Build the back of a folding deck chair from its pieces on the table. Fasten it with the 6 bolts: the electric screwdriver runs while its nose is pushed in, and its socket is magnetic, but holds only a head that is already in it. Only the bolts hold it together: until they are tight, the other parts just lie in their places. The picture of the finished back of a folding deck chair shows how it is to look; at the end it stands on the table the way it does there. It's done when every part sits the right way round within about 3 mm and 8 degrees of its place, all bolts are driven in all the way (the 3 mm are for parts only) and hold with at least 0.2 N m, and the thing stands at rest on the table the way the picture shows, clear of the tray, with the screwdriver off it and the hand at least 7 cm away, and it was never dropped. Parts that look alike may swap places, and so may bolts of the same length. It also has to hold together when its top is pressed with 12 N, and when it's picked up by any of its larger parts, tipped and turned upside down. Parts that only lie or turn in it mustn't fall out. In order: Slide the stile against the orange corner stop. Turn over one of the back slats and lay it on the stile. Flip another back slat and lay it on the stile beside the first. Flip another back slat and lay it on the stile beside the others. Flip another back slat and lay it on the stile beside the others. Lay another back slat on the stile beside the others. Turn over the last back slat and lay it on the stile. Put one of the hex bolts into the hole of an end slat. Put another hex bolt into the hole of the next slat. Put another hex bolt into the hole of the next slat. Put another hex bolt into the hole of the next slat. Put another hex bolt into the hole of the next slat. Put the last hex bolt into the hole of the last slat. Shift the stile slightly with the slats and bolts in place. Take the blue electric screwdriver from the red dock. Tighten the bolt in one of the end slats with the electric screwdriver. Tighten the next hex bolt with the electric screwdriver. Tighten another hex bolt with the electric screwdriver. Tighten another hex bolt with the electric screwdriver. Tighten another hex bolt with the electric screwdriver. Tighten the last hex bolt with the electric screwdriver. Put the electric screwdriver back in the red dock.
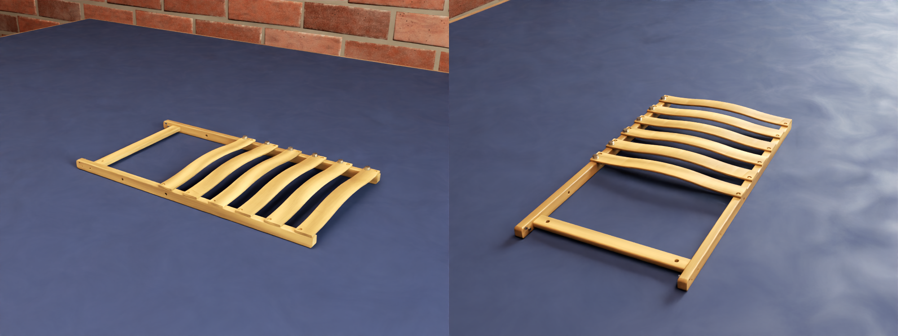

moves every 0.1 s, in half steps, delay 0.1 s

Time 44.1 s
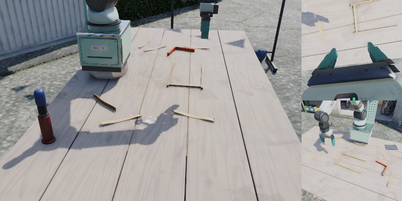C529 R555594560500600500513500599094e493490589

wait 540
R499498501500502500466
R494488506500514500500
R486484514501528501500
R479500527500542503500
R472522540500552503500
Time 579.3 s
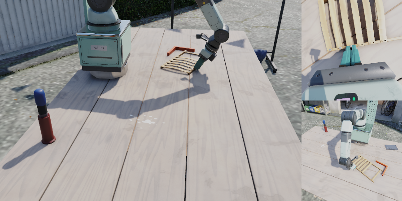C529 R559657621458587525552500585006e532542602

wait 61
R500498500500500500505
hold
hold
hold
R500490503500498497500
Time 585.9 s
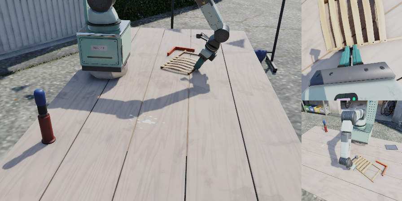C529 R559656621458587525552500585011e532542602

R500474506500492494500
R489462523499482487500
R466462548497472480500
R448472567497468475500
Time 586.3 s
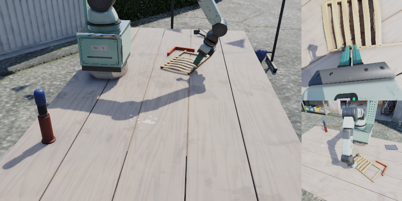C529 R557651624462590521544497590011e530536604

R438478574498464476500
R432484577500464477500
R428490581501464479500
R428494578501466479500
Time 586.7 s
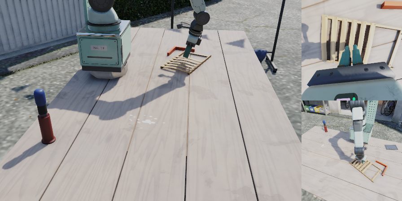C529 R544647640474596513519492598011e524520615

R427492580503464480500
R425492575506464480500
R421494577507464482500
R421494577507466482500
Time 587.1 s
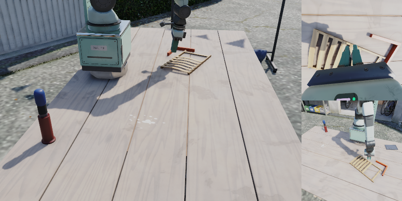C529 R528645656486598510492489599011e516512628

R418496582508464483500
R420500578511464483500
R418502577513466482500
R418502574513466482500
